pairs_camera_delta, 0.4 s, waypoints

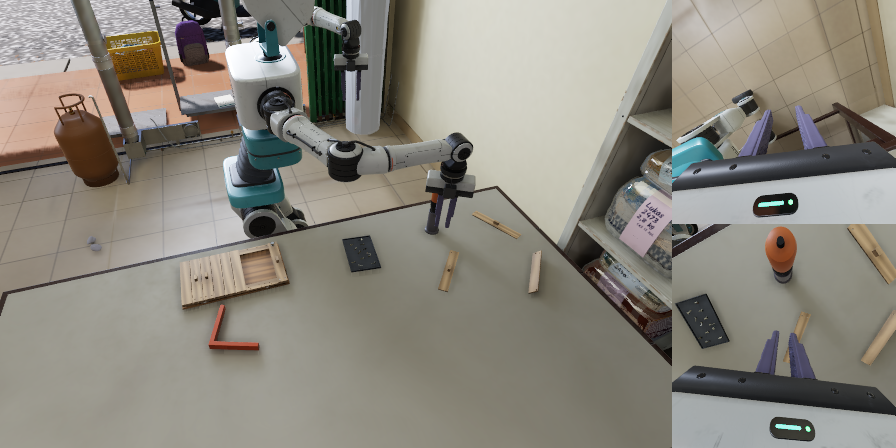R 319 -6 1289, 1 75 66, 97 15 -18, 19. L 61 -515 1742, 2 75 66, 100 0 -3, 43. Base. Camera 1761, -2 -75 -66

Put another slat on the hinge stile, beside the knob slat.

R: position x=+25 y=+119 z=+7 rotation rx=+0.0 ry=+7.8 rz=+6.6 | L: position x=+0 y=+0 z=+0 | base forward=+0 left=+0 turn_left=+0.0
